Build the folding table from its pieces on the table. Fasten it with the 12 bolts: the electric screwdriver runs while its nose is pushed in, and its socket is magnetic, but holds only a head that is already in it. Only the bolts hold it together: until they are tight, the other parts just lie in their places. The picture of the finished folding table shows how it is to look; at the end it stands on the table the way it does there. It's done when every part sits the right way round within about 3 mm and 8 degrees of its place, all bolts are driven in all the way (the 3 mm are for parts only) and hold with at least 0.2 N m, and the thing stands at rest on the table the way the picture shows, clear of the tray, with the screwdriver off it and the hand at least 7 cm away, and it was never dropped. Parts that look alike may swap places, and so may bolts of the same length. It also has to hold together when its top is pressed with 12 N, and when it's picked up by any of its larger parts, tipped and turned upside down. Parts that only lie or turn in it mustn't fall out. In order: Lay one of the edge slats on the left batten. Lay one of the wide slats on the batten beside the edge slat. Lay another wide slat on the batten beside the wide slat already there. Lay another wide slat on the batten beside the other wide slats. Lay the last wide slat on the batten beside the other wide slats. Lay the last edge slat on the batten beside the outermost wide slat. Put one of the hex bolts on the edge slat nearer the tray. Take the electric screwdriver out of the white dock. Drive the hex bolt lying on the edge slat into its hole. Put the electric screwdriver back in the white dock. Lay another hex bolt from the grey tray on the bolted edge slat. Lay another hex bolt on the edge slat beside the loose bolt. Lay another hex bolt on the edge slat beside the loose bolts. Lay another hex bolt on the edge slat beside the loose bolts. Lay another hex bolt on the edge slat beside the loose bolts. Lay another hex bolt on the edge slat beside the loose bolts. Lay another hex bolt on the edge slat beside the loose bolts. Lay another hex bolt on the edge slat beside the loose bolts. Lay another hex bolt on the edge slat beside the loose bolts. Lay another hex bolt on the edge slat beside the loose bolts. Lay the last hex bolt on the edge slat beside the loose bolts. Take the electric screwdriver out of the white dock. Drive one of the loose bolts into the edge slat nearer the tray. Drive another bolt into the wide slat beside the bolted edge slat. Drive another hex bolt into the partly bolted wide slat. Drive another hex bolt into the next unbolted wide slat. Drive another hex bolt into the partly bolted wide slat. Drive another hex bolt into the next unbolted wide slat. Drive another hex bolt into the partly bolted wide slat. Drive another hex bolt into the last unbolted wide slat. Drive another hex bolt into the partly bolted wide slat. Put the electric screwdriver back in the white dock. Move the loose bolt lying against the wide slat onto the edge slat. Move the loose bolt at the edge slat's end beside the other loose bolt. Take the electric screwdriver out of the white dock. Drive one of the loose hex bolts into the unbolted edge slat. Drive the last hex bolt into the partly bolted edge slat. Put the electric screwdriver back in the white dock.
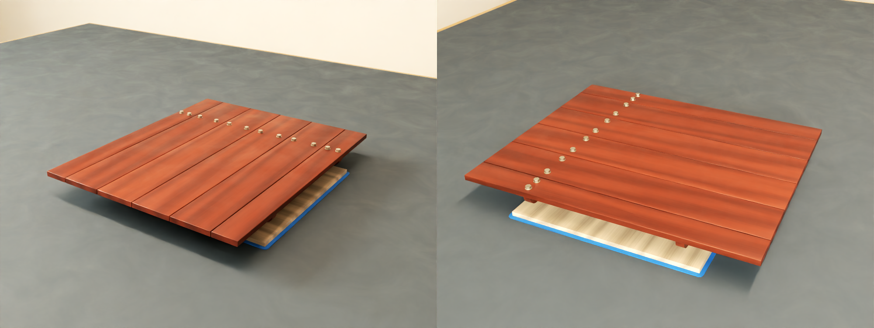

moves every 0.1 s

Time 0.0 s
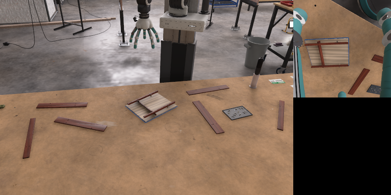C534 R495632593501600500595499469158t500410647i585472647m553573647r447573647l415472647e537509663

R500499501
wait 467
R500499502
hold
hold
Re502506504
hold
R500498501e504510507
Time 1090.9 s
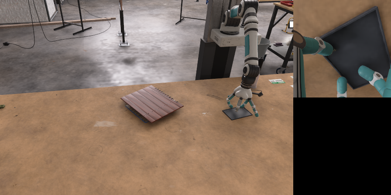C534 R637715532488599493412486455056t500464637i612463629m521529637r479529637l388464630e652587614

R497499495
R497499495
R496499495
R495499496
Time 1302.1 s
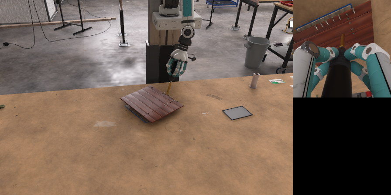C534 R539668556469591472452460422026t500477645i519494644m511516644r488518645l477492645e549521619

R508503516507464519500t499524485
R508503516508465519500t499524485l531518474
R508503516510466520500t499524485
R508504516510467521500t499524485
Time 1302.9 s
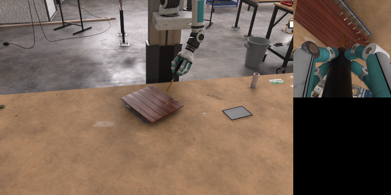C534 R546672568451576458560494420026t500477645i519494644m512516644r488518645l477493645e565525618

R507507516514471524500t499524485
R507508516515471525500t499524485
R508508515515472525500t499524485
R508509514516474526500t499524484
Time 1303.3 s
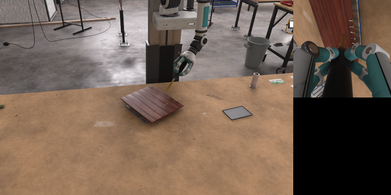C534 R549676574444567451582535454026t500477645i519494644m512516644r488518645l477493645e575532617

R508510514517475527500t499524484
R508511514518475527500t499524485
R508511515518476527500t499524485m493484491
R508512515518478528500t499524485l531517474
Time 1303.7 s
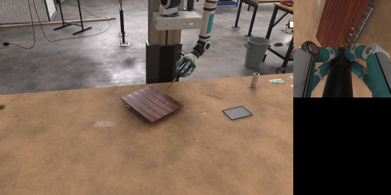C534 R553681580438556446568573497026t500478645i519494644m512516644r488518645l477493645e587542617

R508513515519479529500t499524485
R508513514520480529500t499524484
R508512515520480529500t499524484
R508511515521482530500t499524484l531516474
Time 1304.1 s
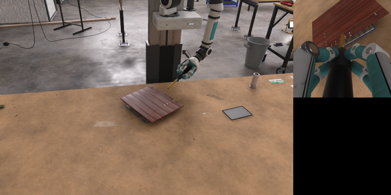C534 R556686585432544441527589537026t500478645i519494644m512516644r488518645l477493645e599555620

R508511514521483530500t499524485
R508512514522484530500t499524485i477499486l531516475
R508512514522486531500t499524485
R508512514522487532500t499524485
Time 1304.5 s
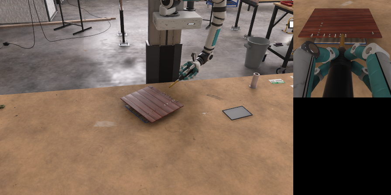C534 R560691591428532438477573564026t500478645i519494644m512516644r488518645l477493645e609568626

R508513514523488531500t499524485
R507515513523490531500t499524485
R503517510520492527500t499524485
R495520502512495517500t499524485
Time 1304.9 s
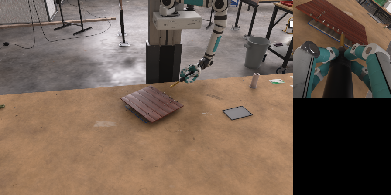C534 R562698595426520436444534576026t500478645i519494644m512516644r488518645l477493645e615582632

R490520495505498506500t499524485
R488513492t499524485m493485491
R490504493t499524485
R494500497t499524485r507469480
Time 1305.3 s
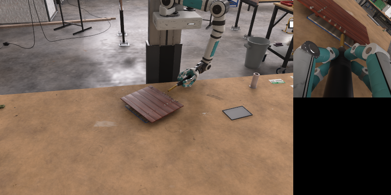C534 R558703592426520436443531576026t500478645i519494644m512516644r488518645l477493645e612589628

Rt499524485
R500499501500499500500t499524485
Rt499524485
R499498501500500500500t499524485
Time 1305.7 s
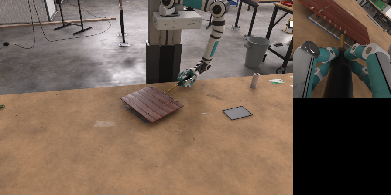C534 R558703592426520435442531575026t500478645i519494644m512516644r488518645l477493645e612590628

Rt499524485i477499487
Rt498524485
Rt498524485l532515474
Rt498524485m493485492
Rt498524485
Rt498524485
Rt498524485
Rt498524485
Rt498524485
Rt498524485
Rt498524485
Rt498524485
Rt498524485
Rt498524485m493486492
Rt498524485i478499487
Rt498524485
Rt498524485
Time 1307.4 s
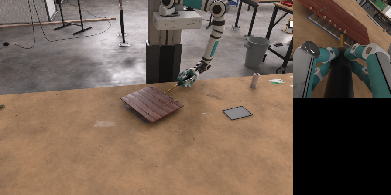C534 R558703592426520436442531576026t500478645i519494644m512516645r488518645l478493645e612589628

Rt498524485
R498499500t498524485
R496500498500502501500t498524485
R494501497499503502500t498524485
R492500496t498524485
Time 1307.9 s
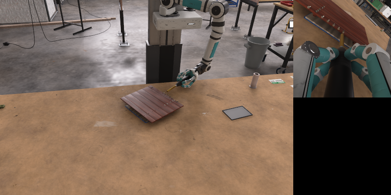C534 R557704591424518437444530577026t500478645i519494644m512516645r488518645l478493645e611591626

R492499495t498524485l532514474
R492499494t498524485
R492500495t498524485
R493500496t498524485
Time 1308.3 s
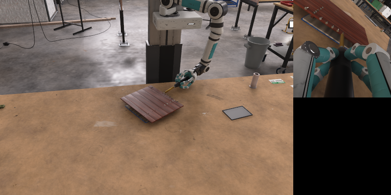C534 R554704589424518437444530577026t500478645i519494644m512516645r488518645l478493645e609591623

R494500497t498524485
R495500498t498524485
R497499499t498524485
R497499499t498524485
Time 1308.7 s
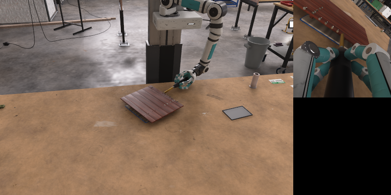C534 R552704588424518437444530577026t500478645i519494644m512516645r488518645l478493645e607592621

R497499499t498524485i478498488r508469480
R497500499t498523485
R497501499t498523485
R497502499t498524485
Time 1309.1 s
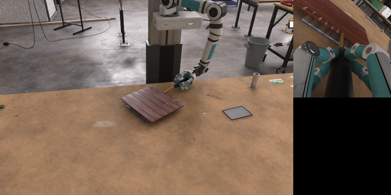C534 R552705587424518437444530577026t500478645i519493644m512516645r488518645l478493645e607592621

R497502499t498523485
R496501499t498523485
R495500498t498523485
R494500497t498523485m493487492
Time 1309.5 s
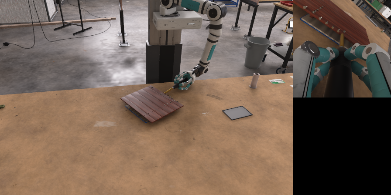C534 R551705587424517437444530577026t500478645i519493644m512516645r488518645l478493645e606593620

R495499498t498523485
R495499498t498523485
Rt498523486
Rt498523486
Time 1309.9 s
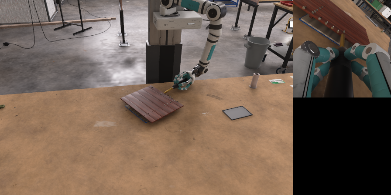C534 R551705586424517437444530577026t500478645i519493644m512516644r488518645l478493645e606593619

Rt498523486
R498498500t498524486
R500497502t498523486
R502496503t498524485
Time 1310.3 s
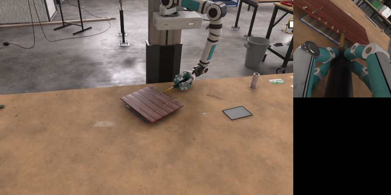C534 R552705587424518437444530577026t500478645i519493644m512516644r488518645l478493645e606593620

R503496504t498524485
R504496505t498524485i479499488
R506496506t498524485
R509496508t498524485r508469479
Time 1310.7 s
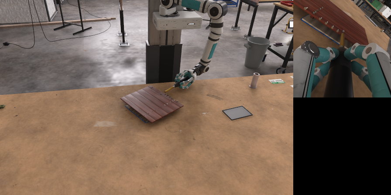C534 R554704589424518437444530577026t500478645i519493644m512516644r488518645l478493645e608591622

R511497510t498524485
R511498509t498524485m492487493
R508498507t498524485l533513474
R504498504t498524484
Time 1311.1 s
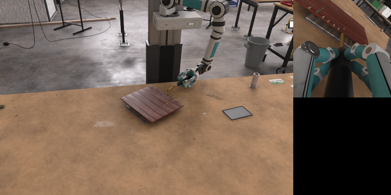C534 R558703592424518437444530577026t500478645i519493644m512516645r488518645l478493645e612591627

Rt498524484m492487492
Rt498524485
Rt498524485
Rt498524485
Rt498524485
Rt498524485
Rt498523485
Rt498523485
Rt498524485l533514473
Rt498524485
Rt498524485
Rt498523485
Rt498523485
Rt498524485
Rt498524485
Rt498524485
Rt498523486
Rt498523486
Rt498524485i479500488
Rt498524485l533513473
Rt498524485
Rt498523486
Rt498523486
Rt498524485
Rt498524485
Rt498523486
Rt498523486
Rt498524486
Rt498524485
Rt498524485
Rt498524485
Rt498524485
Rt498524485
Rt498524485
R500494500t498524485m491487492r509468479
R502488500t498524485
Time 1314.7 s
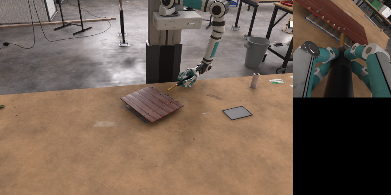C534 R558702592424518437444530577026t500478645i519493644m512516645r488518645l478492645e612590627

R505479500t498524486
R508471500501500499500t498524486l533514473
R512482499501501499500t498524486
R513507499t498524486
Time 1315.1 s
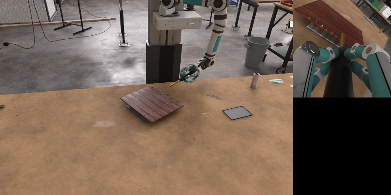C534 R562694592424519438444530577026t500478645i519493644m512516645r488518645l478493645e613580629

R508522498t498524486
R498521496t498523486
R491513495t498523486
R490506494t498524485
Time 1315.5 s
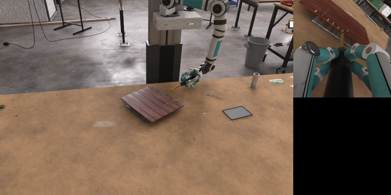C534 R563702590424519438445530578026t500478645i519493644m512516645r488518645l478493645e612589628

R493501496t498524485
R496499499t498523485
Rt498523486
Rt498523486
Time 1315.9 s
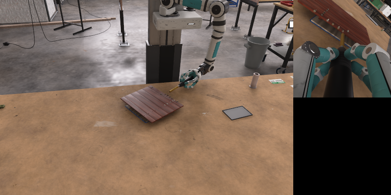C534 R561703589424519438445530578026t500478645i519493644m512516645r488518645l478493645e611589626

Rt498523486
Rt498523486
Rt498523486
Rt498523486
Rt498523486
Rt498523485r509468478
Rt498523485
Rt498523486
Rt498523486
Rt498523486
Rt498523486i480500489
Rt498523486
Rt498523486
Rt498523486
Rt498523486
Rt498523486
Rt498523486
Rt498523486
R497499499t498523486
R494500497t498523486
R492501495t498523486
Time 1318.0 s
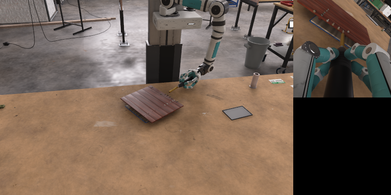C534 R560703587424519438445530578026t500478645i519493644m512516645r488518645l478493645e610590625

R491501495t498523486
R491500494t498523486m491486491
R492499495t498523486
R493499496500500499500t498523486
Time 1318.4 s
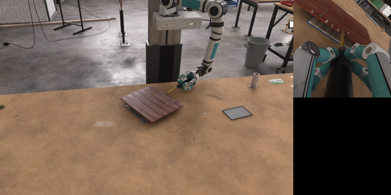C534 R557704585424519438445530578026t500478645i519493644m512516645r488518645l478493645e608590622

R494499497t498523486
R495499497t498523486
R496499498t498523486
R497499498t498523486
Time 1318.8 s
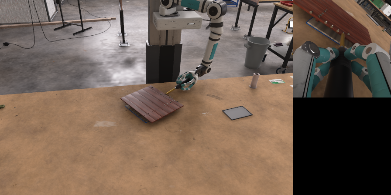C534 R555704584424520438445530578026t500478645i519493644m512516645r488518645l478493645e606590620

R497499498t498522486
R497500498t498523486
R497501499t498523486
R498502499t498523486
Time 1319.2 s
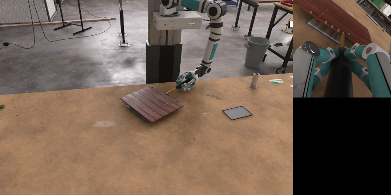C534 R555704583424519438445530578026t500478645i519493644m512516645r488518645l478493645e606590619

Rt498522486
R496501499t498522486
R495501498t498523486
R495501498t498522487
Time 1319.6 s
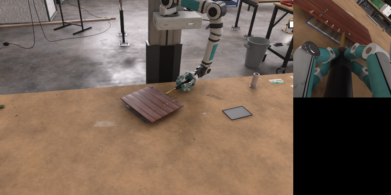C534 R555705583424519438445530578026t500478645i519493644m512516645r488518645l478493645e606591619

R495501498t498522486
R494500498t498522487
R494500498t498522487
R495500498t498522486
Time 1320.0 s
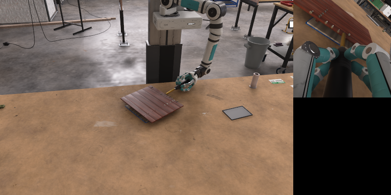C534 R554705582424519438445530577026t500478645i519493644m512516645r488518645l478493645e605592618

Rt498522486
R497499500t498522487r508468479
R499498502t498522487
R502497503t498522487
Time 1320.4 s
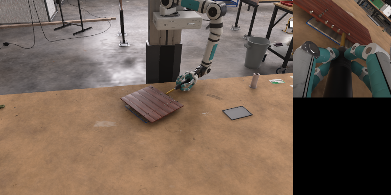C534 R555705583424519438445530578026t500478645i519493644m512516645r488518645l478493645e605591619

R503496503t498522486l533513472
R503496504t498523486r509468478
R505496506t498523486
R509496508t498522486
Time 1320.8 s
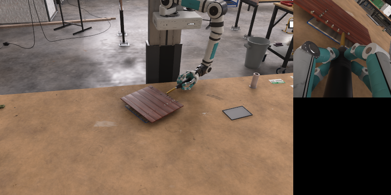C534 R557704585424520438445530578026t500478645i519493644m512516645r488518645l478493645e607590621

R511496509t498522486
R511497509t498522486
R508497508t498523486
R505498505t498523486
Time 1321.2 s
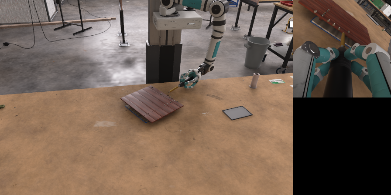C534 R561703588424520438445530578026t500478645i519493644m512516645r488518645l478493645e611589625

Rt498522486l533514472
R499499501t498522486
Rt498522486
Rt498523486
Rt498523486
Rt498522486
Rt498522486
Rt498522486
Rt498523486
Rt498523486m490487491
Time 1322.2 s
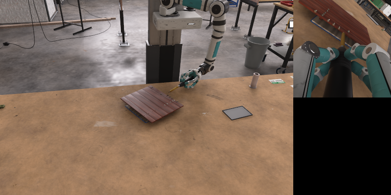C534 R562703588424520438445530578026t500478645i519493644m512516645r488518645l478493645e611589626

Rt498522486
Rt498522487i481501490r509469479
Rt498523486
Rt498523486
Rt498523486m491486491
Rt498523486r509468478
Rt498523486
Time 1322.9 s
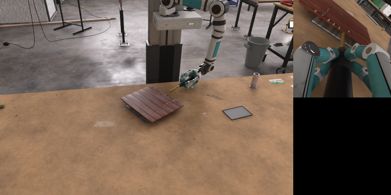C534 R562703588424520438445530578026t500478645i519494644m511517645r488518645l478493645e611589626

Rt498522486
Rt498522487r509469479
Rt498523486
R498496499496501495500t498523486r509468478
R496492497492502489500t498523486
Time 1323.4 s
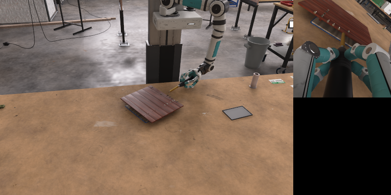C534 R561702588424521438447536577026t500478645i519494644m512517645r488518645l478493645e611588626

R494489494486505482500t498522487
R492486491481508475500t498522487i481500490r509469479
R491484489478511471500t498523486
R490483488477512469500t498523486r509468478
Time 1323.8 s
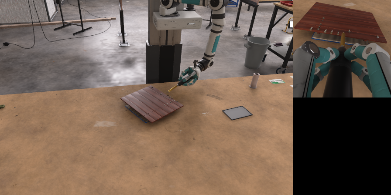C534 R558697583426532440476571567026t500478645i519494644m512517645r488518645l478493645e607577621

R490482488477513469500t498523486m490486491
R490481488477515469500t498523486
R490482488477517469500t498523486r509469479
R489483488477518470500t498523486
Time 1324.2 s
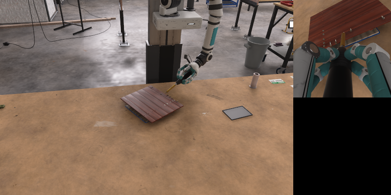C534 R554690578431545444526589538026t500478645i519494644m512517645r488518645l478493645e598562616

R490482488478518471500t498523486
R490482488479519471500t498523486r509468478
R490482488479521471500t498523486
R489482488480522472500t498523486
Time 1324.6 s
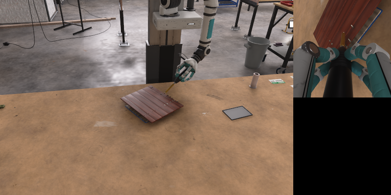C534 R551684573436556448567574497026t500478645i519493644m512517645r488518645l478493645e587549613

R490482488481523472500t498523486
R490483488481525472500t498523486
R490484488482526473500t498523486
R491485487483526474500t498523486
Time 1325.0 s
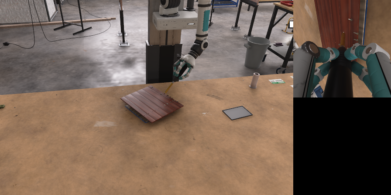C534 R547678567443568453581536454026t500478645i519493644m512517645r488518645l478493645e575537613

R490485487483527475500t498523486
R489485487484529475500t498522487
R489487488485530475500t498522487i481501490
R489488488485530476500t498523486r510468477
